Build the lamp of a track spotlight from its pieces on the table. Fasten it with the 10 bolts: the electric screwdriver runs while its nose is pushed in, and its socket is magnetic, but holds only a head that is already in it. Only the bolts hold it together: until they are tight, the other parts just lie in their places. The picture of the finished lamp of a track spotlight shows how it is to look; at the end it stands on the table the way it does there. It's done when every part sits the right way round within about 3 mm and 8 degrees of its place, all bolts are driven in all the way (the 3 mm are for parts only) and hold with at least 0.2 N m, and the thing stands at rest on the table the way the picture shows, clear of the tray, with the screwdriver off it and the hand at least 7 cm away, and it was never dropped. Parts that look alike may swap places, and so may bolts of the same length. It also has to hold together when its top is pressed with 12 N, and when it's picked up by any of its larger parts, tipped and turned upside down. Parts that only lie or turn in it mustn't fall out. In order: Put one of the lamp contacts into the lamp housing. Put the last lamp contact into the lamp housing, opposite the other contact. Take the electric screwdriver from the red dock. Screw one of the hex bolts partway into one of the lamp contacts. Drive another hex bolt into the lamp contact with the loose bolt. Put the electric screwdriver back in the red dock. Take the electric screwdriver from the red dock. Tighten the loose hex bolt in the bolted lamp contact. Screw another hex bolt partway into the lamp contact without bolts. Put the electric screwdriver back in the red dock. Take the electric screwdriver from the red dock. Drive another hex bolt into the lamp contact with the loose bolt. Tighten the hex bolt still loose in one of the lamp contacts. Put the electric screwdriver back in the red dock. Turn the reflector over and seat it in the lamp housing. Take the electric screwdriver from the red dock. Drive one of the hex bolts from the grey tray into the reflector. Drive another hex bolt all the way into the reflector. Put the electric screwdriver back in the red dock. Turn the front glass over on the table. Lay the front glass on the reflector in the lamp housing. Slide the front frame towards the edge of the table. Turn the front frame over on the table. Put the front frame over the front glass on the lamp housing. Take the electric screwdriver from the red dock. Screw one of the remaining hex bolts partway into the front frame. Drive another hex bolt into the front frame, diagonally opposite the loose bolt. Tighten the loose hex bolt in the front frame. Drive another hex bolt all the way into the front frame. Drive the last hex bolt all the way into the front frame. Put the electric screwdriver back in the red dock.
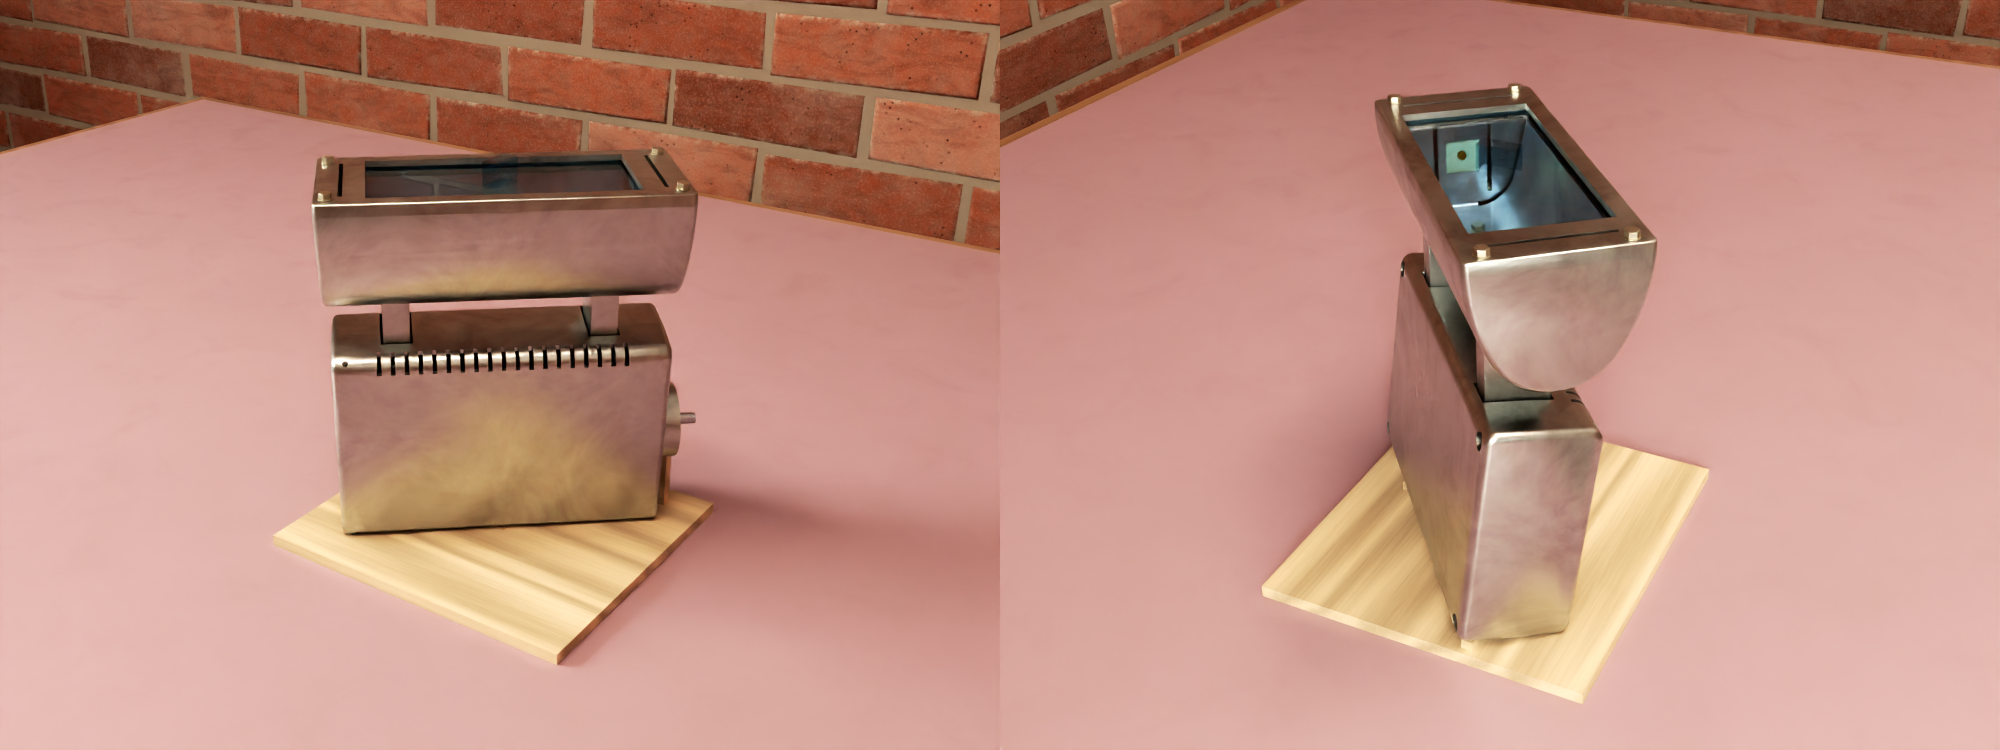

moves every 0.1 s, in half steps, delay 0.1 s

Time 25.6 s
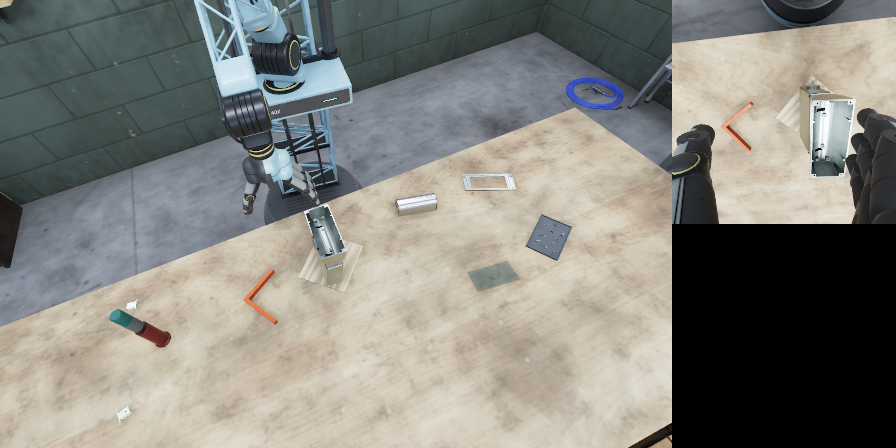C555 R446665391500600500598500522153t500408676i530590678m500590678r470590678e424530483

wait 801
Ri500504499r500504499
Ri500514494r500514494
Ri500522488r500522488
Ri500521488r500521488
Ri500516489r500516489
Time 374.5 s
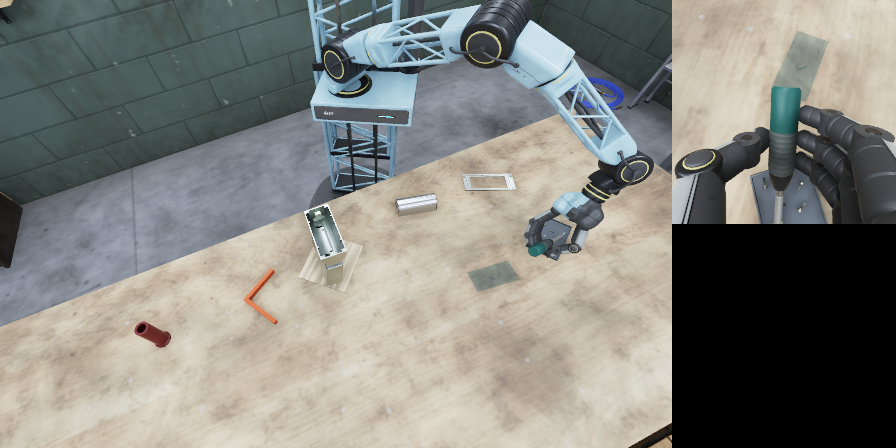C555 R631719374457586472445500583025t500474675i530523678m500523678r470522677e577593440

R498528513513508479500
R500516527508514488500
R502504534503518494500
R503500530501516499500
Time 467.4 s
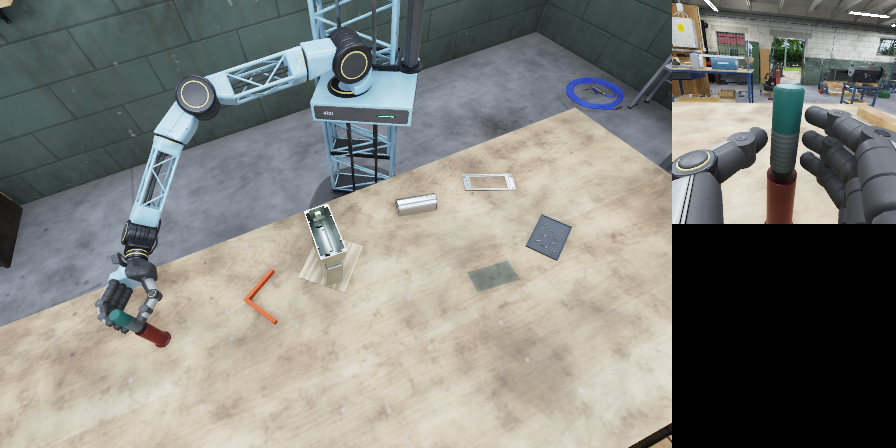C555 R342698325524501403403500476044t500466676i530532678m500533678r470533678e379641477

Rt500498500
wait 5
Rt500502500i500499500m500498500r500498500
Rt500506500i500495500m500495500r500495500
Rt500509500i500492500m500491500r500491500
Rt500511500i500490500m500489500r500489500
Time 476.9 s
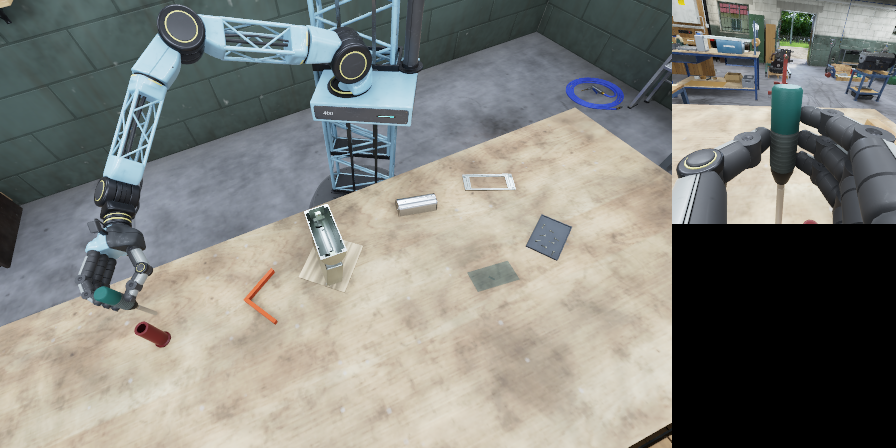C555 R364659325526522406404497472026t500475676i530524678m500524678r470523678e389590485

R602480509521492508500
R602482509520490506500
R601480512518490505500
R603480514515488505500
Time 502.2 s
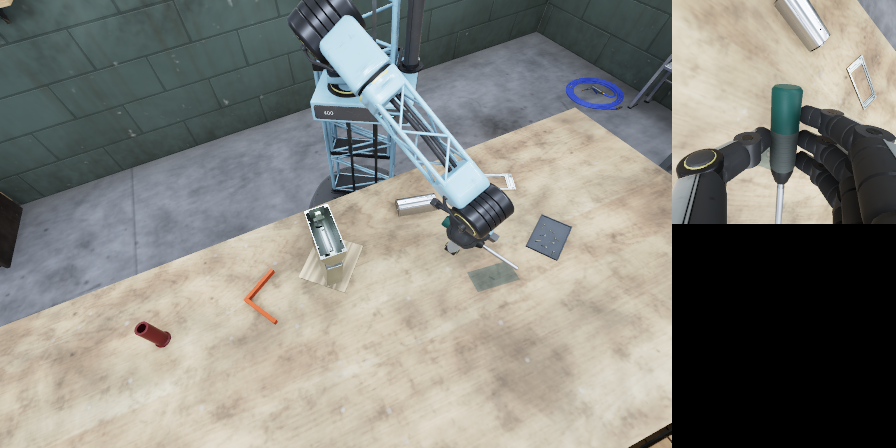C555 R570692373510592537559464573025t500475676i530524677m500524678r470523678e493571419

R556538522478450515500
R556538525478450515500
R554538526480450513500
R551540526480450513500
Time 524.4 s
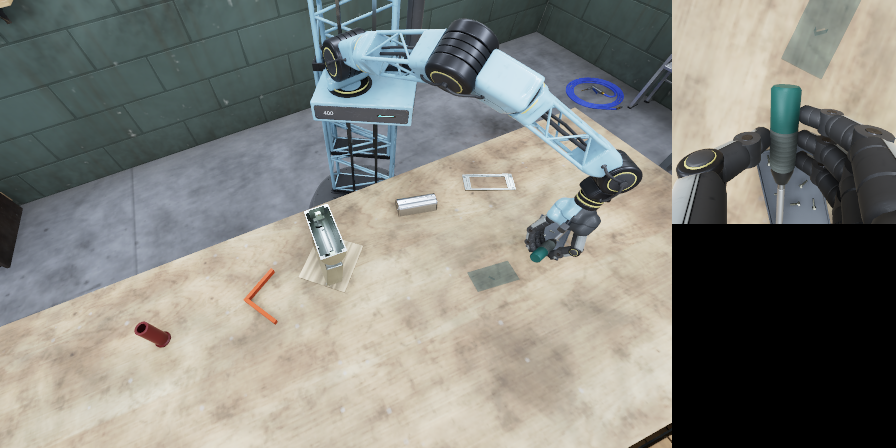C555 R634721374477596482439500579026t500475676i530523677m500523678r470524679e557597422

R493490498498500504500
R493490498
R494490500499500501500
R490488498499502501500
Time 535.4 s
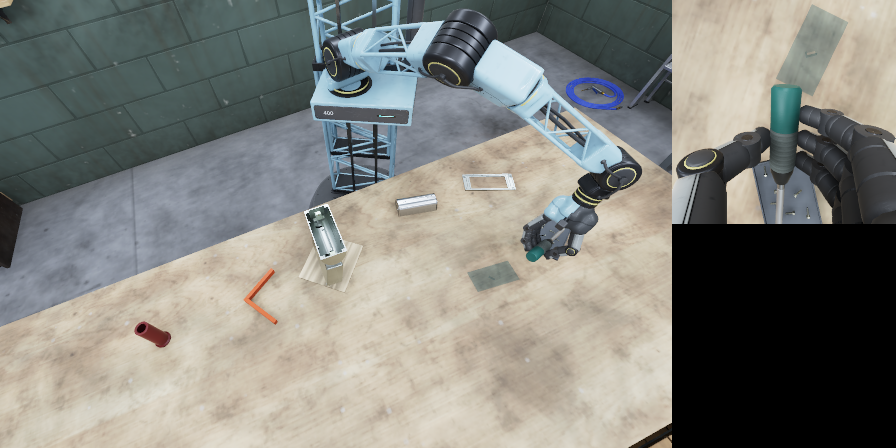C555 R629717372474594480439500579026t500475676i530523677m500523678r470523679e555593423

hold
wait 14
R497496500
R493490498499500501500
R485482495500500503500
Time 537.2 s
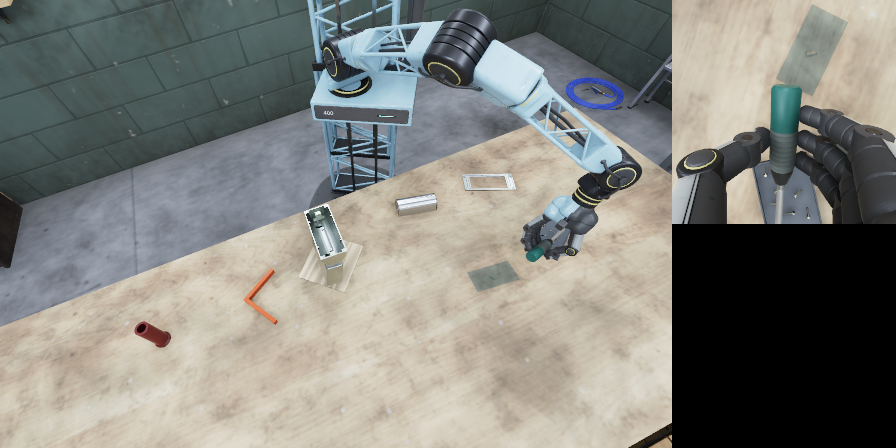C555 R629717372474594480439500579026t500475676i530523677m500523678r470523678e555592423

R475474493500502506500
R462464492498504507500
R452454490497506508500
R442444488495506510500
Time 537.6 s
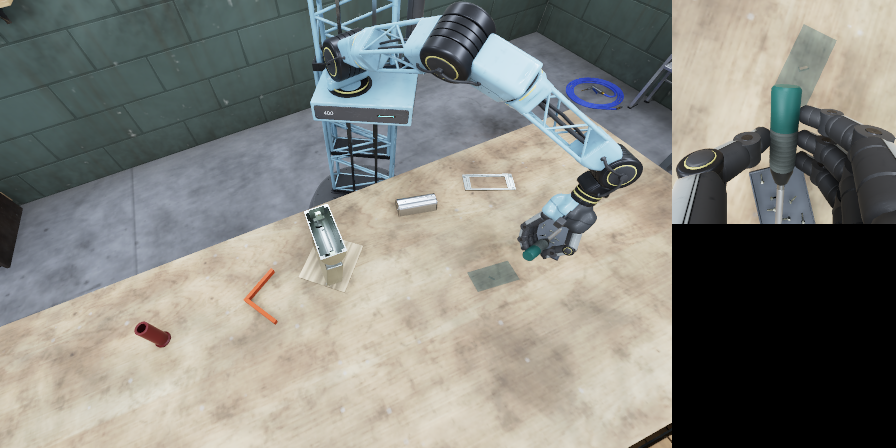C555 R623711370469593479441499581026t500475676i530523677m500523678r470523678e552587424

R434440485495506513500e470460506
R428436485497506514500
R424436486498508515500
R424436489497508517500
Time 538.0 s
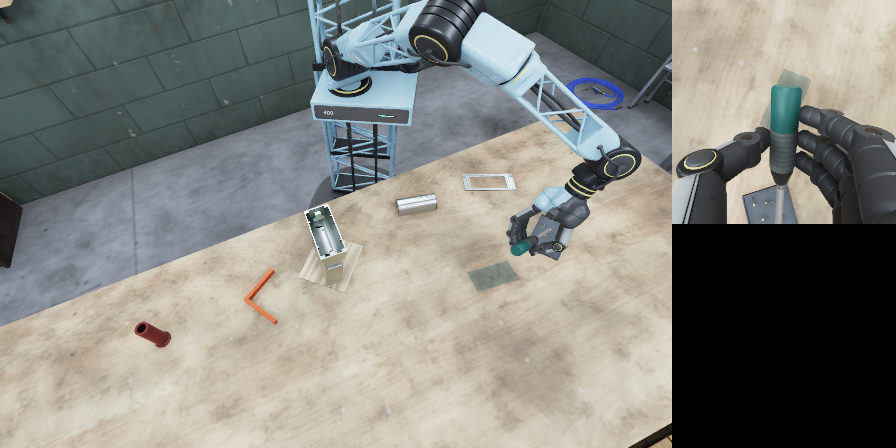C555 R608698367460589478445496583026t500475676i530523677m500523678r470523678e545577427

R424438489495508515500
R423438490495508515500
R418438491495508518500
R420440493495508518500
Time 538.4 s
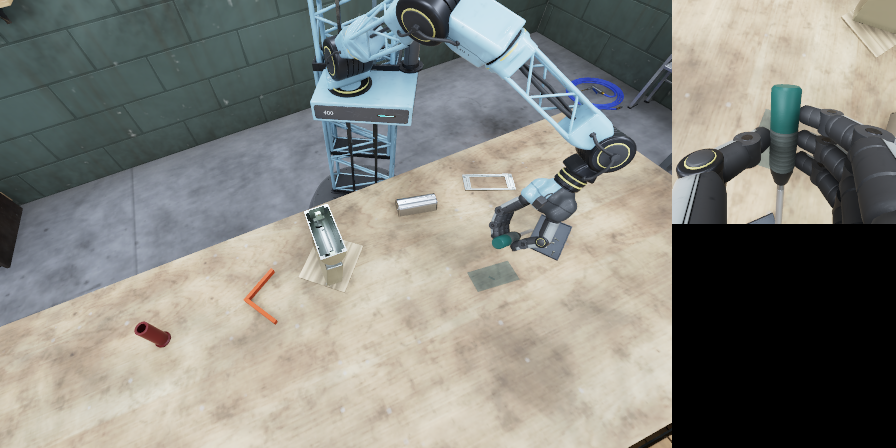C555 R591685365449583477450493586026t500475676i530523677m500523678r470523678e539568431

R419442496497510517500
R415444497495510518500
R415446500495510518500r500486495
R416446504495510518500
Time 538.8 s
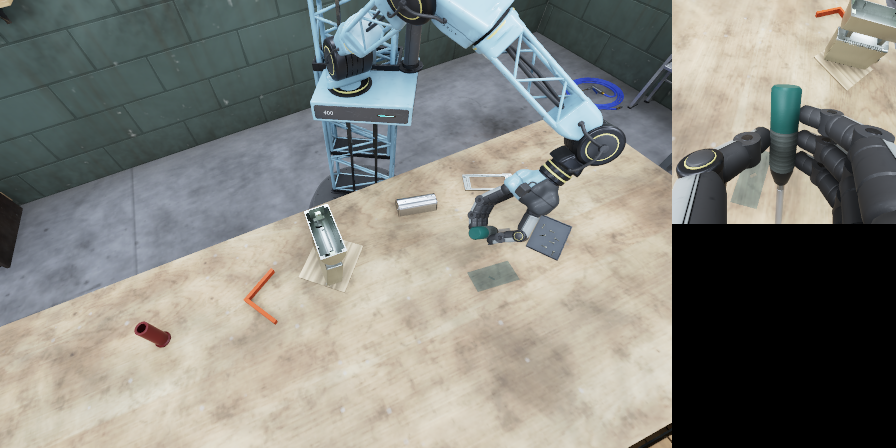C555 R573673364438575478457491590026t500475676i530523677m500523678r470523678e533560436

R415446505495510518500e472470520
R415448508495508518500
R413452510494510520500
R413454513494510520500
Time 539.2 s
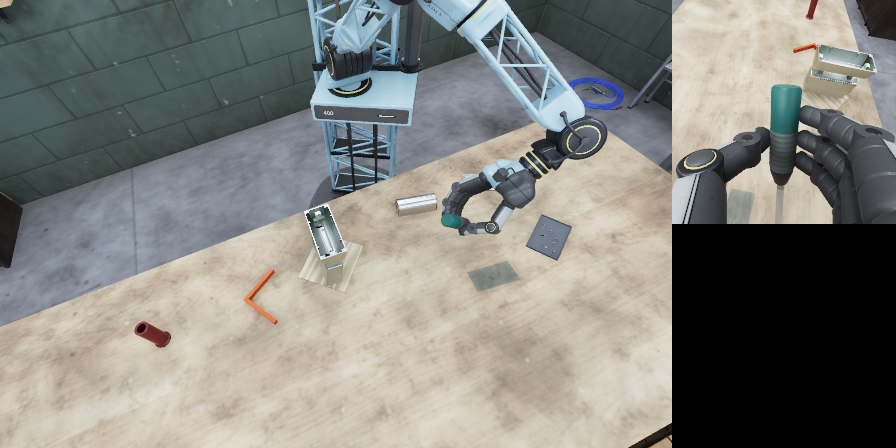C555 R554662365428566479464490593025t500475676i530523677m500523678r470523678e527552441

R413456515495510521500
R410458518495510521500
R413460521495510521500
R413464524495512521500
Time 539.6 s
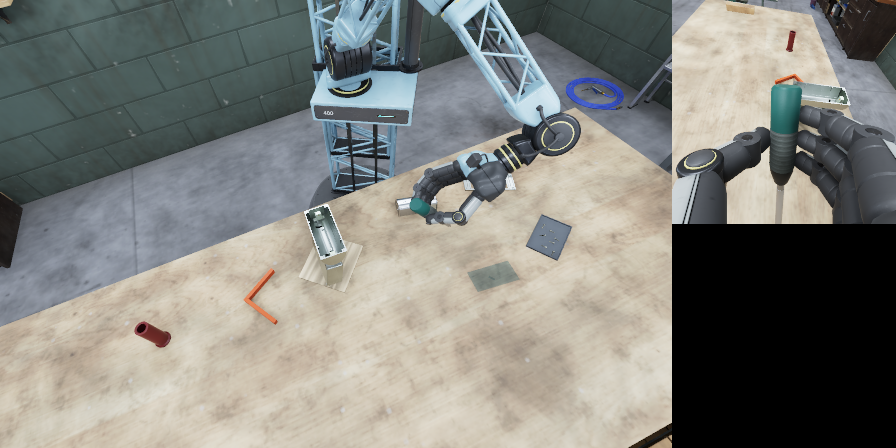C555 R534652369417553482472489595025t500475676i530523677m500523678r470523678e523547446

R411468528492512521500
R410472529492512521500
R411474534494512522500
R411478536495512524500
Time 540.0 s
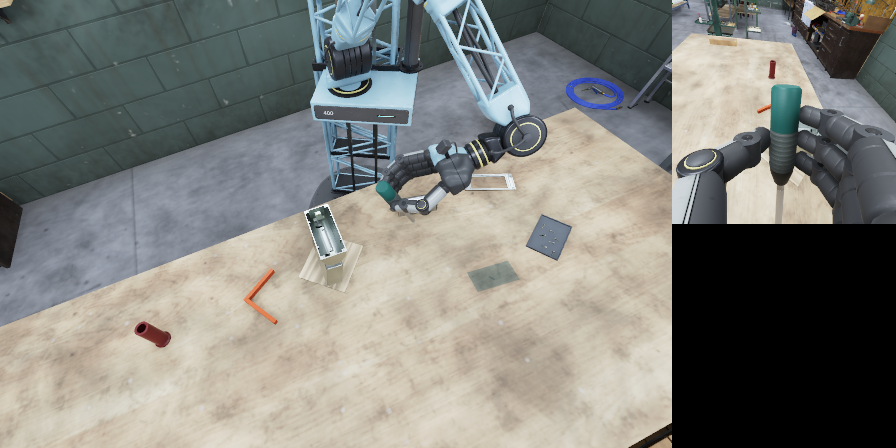C555 R515645375409540487482491598025t500475676i530523677m500523678r470523678e519542451

R411482542493512525500e481492506
R412486546492512524500t500524490
R415490549492512524500
R420494550494512522500
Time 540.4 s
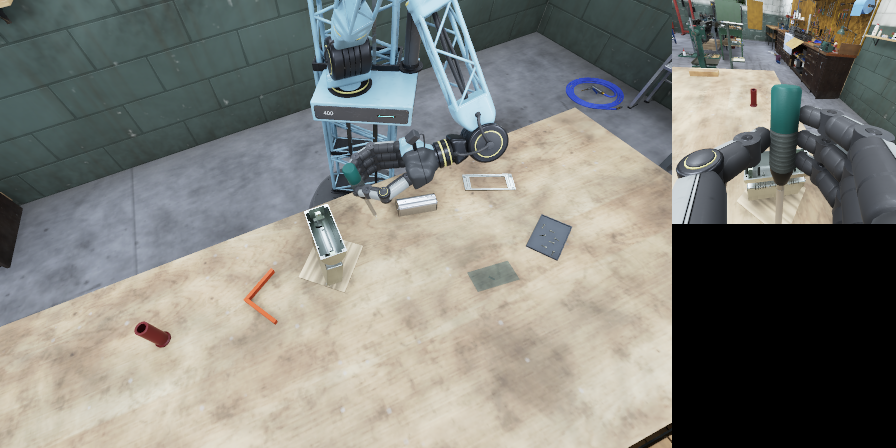C555 R495642384403523493491494599025t500475676i530523677m500523678r470523678e516541452

R425502551494512522500
R429510547495512521500
R441514542495510518500
R455514534495508515500
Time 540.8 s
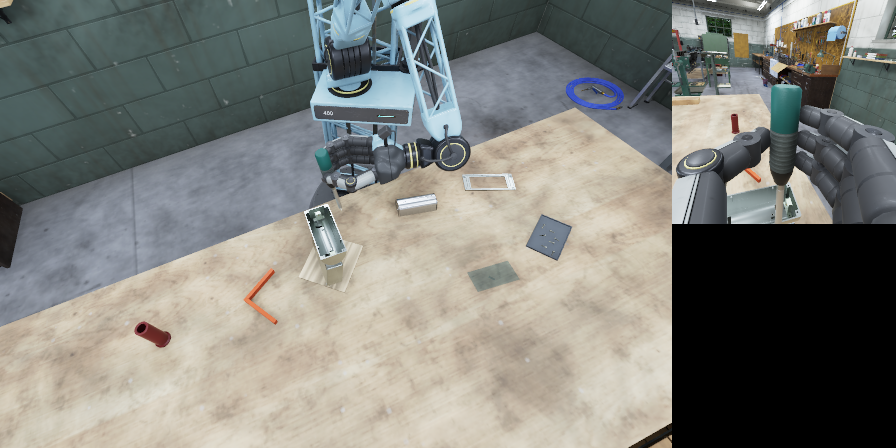C555 R479642395400507500500498600025t500475676i530523677m500523678r470523678e514542450

R468514524497506511500
R478514515498504507500
R487512509
R496508504
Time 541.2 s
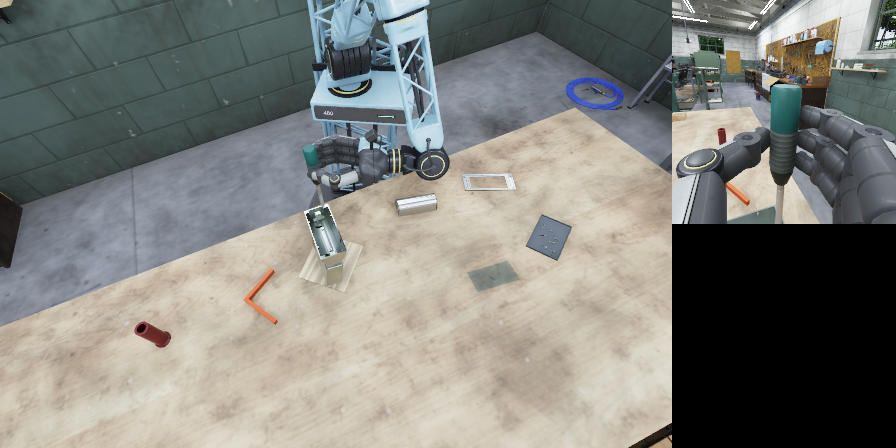C555 R473645400400500503503500600025t500475676i530523677m500523678r470523678e515544447

R499502501500502500500
R500500500
hold
hold
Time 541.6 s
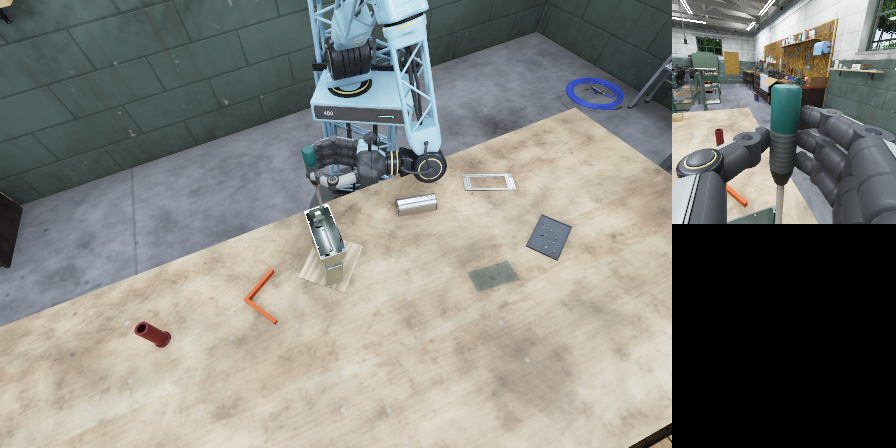C555 R473646400400500504504500600025t500475676i530523677m500523678r470523678e515545446

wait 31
R500502503
R500508503500500503500
R501516501
R501526501
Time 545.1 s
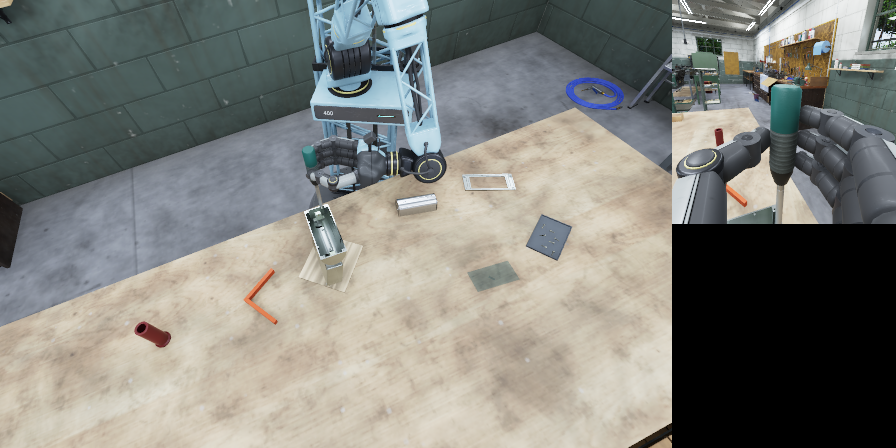C555 R473647400400498504504500600025t500475676i530523677m500523678r470523678e515547444

R500532503
R499534501
R497530500
R497522500
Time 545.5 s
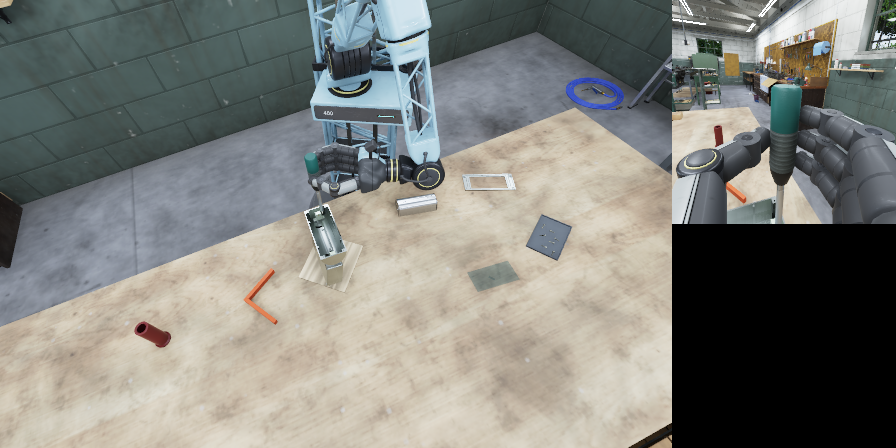C555 R473654400400498504504500600025t500475676i530523677m500523678r470523678e517551439

R497512500
hold
R500502500
hold
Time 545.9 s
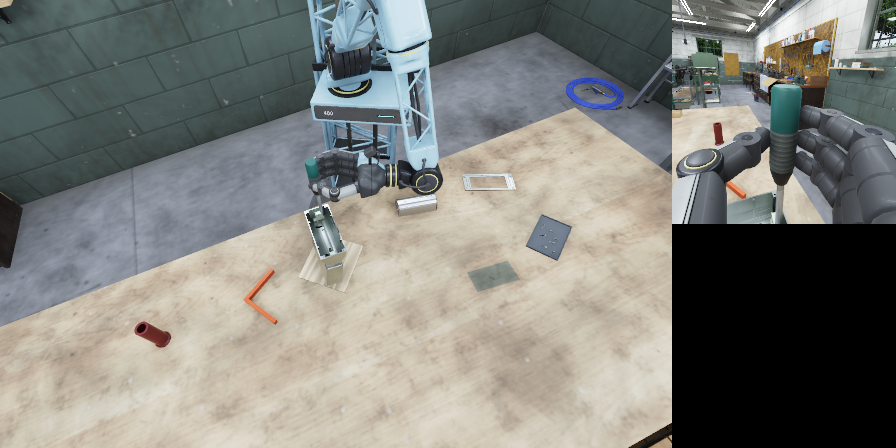C555 R472657400400498504504500600025t500475676i530523677m500523678r470523678e517552438

hold
hold
R499498501
Rm500486496
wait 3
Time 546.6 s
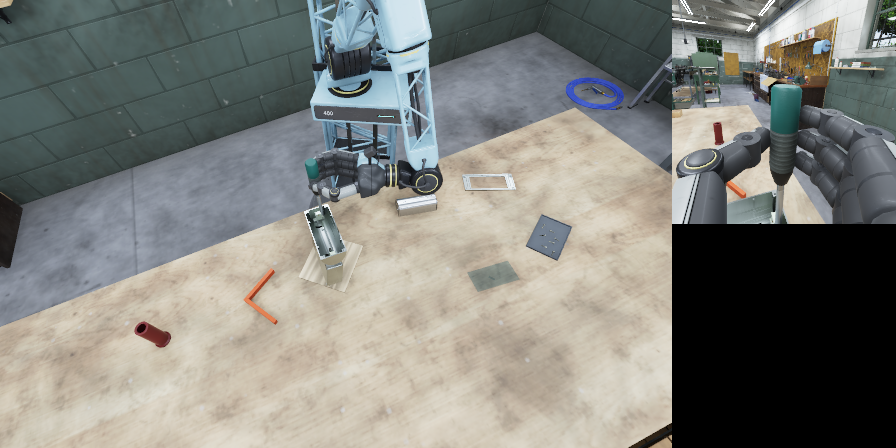C555 R472657400400498504504500600025t500475676i530523678m500523678r470523678e517552438

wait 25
R500500500
R500502500
hold
R500502500
hold
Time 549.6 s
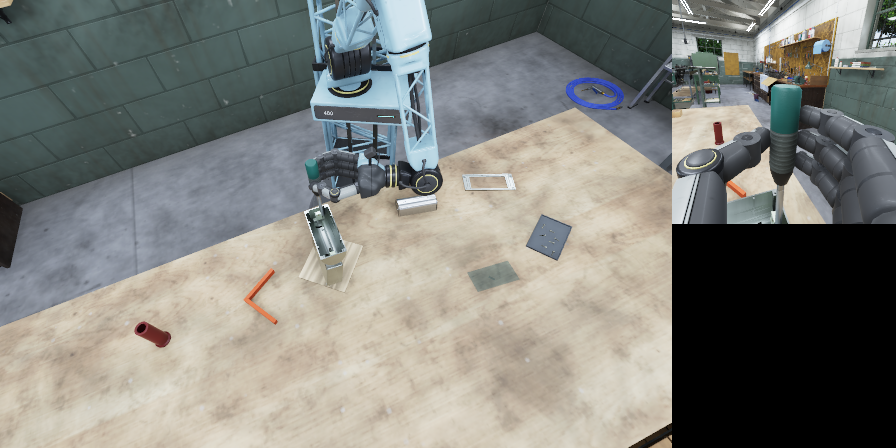C555 R472658400400498504504500600025t500475676i530523678m500523678r470523678e517553437

R500502500
hold
R500502500
R499502499
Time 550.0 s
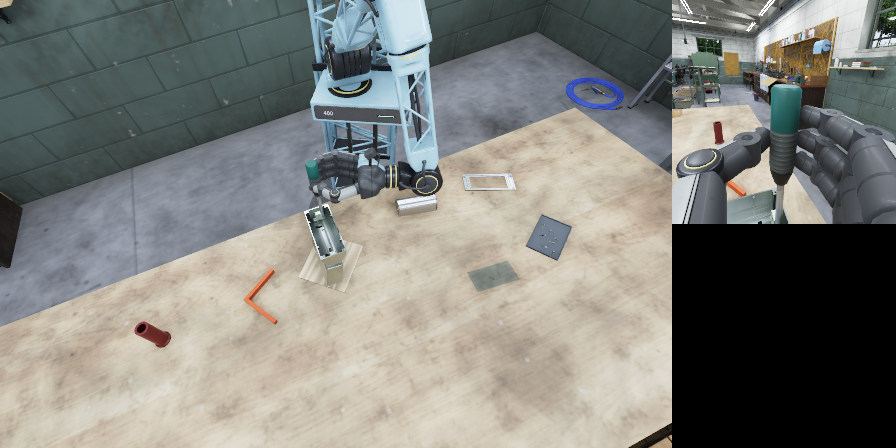C555 R472658400400498504504500600025t500475676i530523678m500523678r470523678e517553437

R499504499
R500504500
R501504501
hold
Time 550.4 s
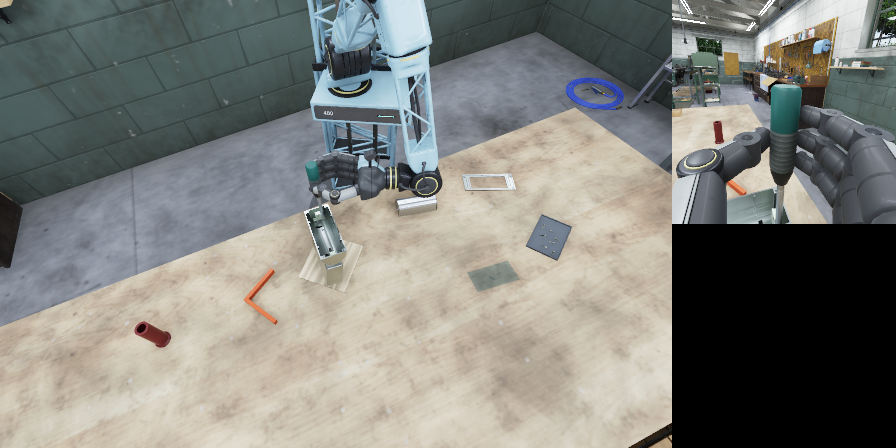C555 R472659400400498504504500600025t500475676i530523678m500523678r470523678e518554436

R499502501
R499504501r500486496
R500498500
hold
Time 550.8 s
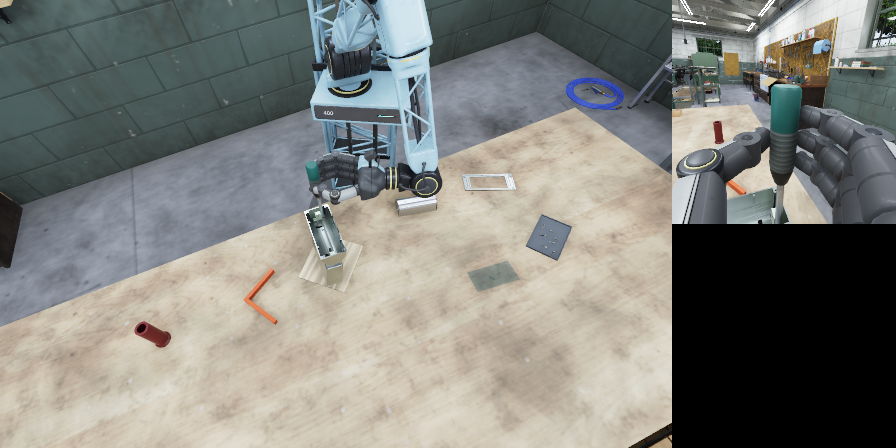C555 R472659400400498504504501600025t500475676i530523678m500523678r470523678e518554436

hold
Rm500486495
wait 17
Rr500486495
hold
hold
hold
hold
hold
hold
hold
hold
hold
hold
hold
hold
hold
hold
R499502501
R499504501
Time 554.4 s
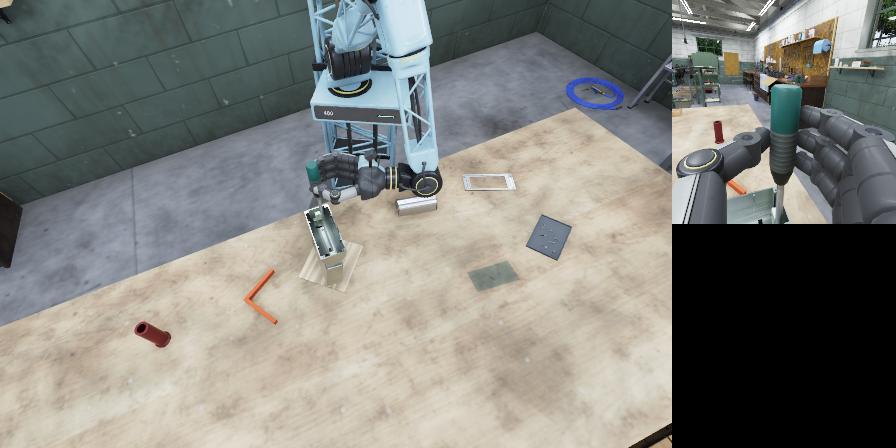C555 R473659400400498504504500600025t500475676i530523678m500523678r470523678e518554436

R499506501
R500508500
R500508500
hold
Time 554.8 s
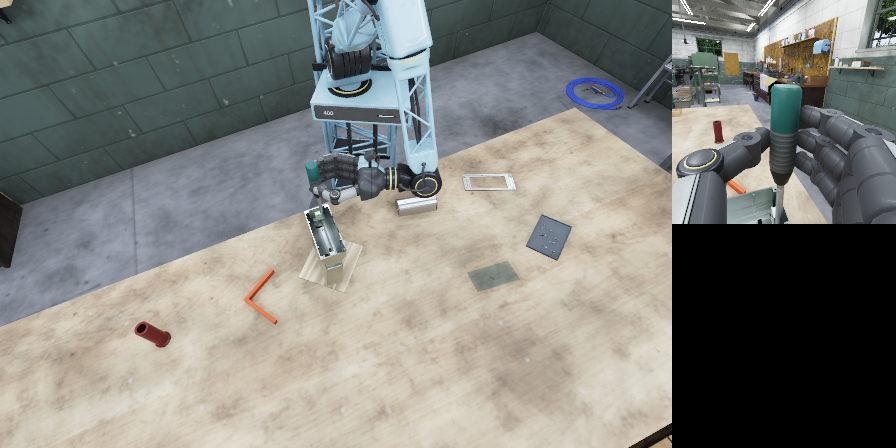C555 R472660400400498504504501600025t500475676i530523678m500523678r470523678e518555435

hold
hold
hold
hold
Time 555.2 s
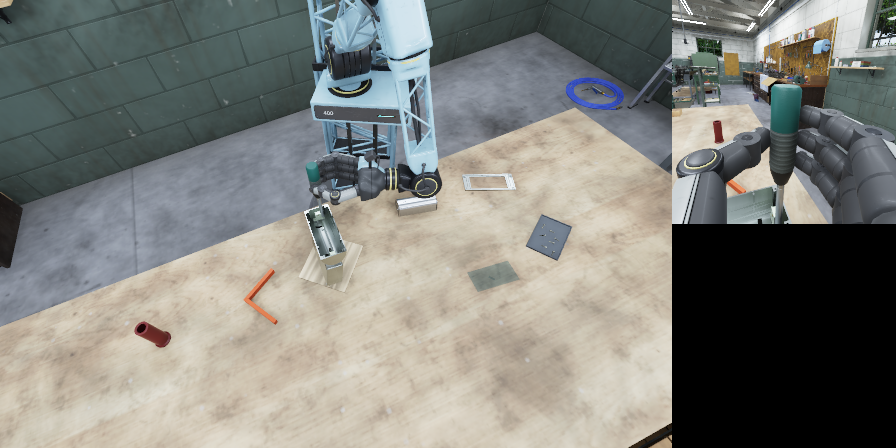C555 R472660400400498504504501600025t500475676i530523678m500523678r470523678e518555435

hold
R500506500
hold
R499504499
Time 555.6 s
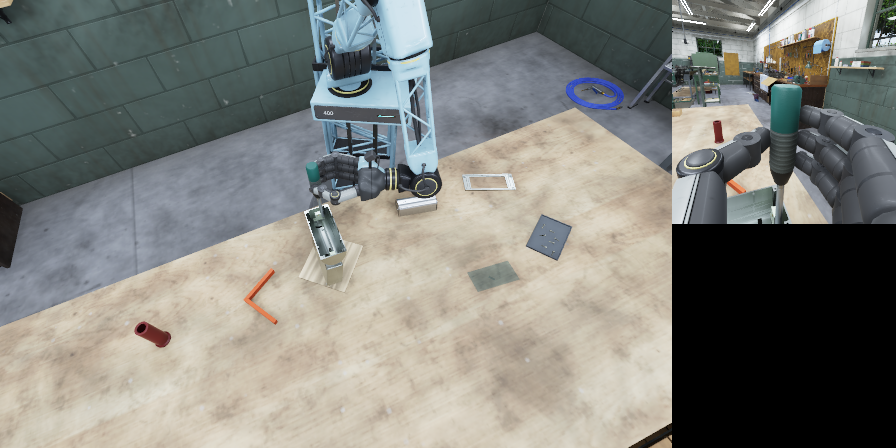C555 R472660400400498504504501600025t500475676i530523678m500523678r470523678e518555435

hold
R500504500
hold
hold
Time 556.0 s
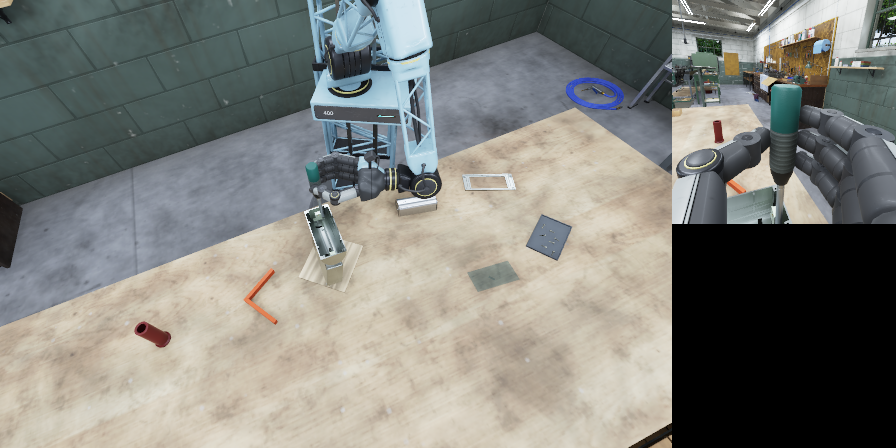C555 R472660400400498504504500600025t500475676i530523678m500523678r470523678e518555435

hold
hold
hold
R500506500
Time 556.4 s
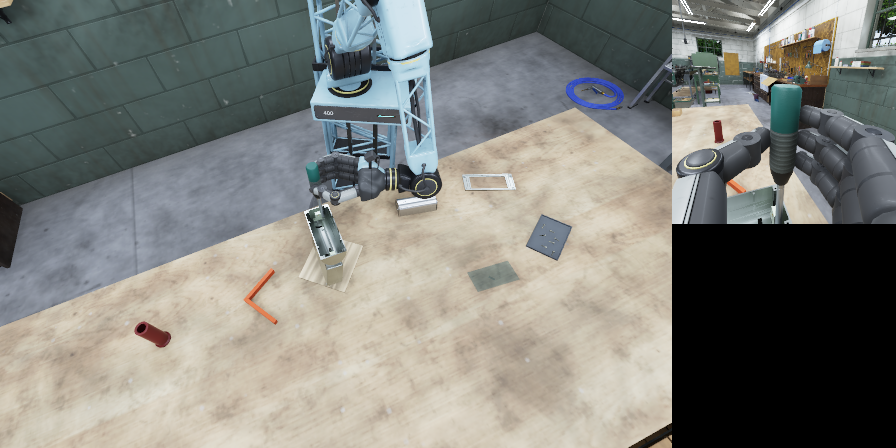C555 R472660400400498504504501600025t500475676i530523678m500523678r470523678e518555435

hold
R500504500
hold
hold
